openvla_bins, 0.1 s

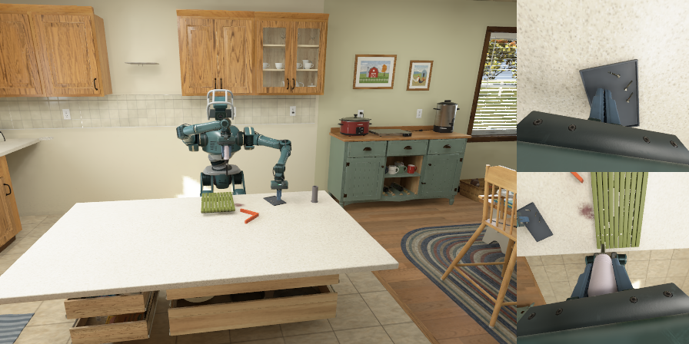R -209 -112 2107, 0 96 28, -95 9 -31, 33. L 138 177 2147, 0 96 29, -100 1 -6, 2. Base. Camera 1568, 0 -96 -29

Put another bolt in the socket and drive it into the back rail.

128 128 128 128 128 128 3 121 121 127 125 116 132 0 128 128 128
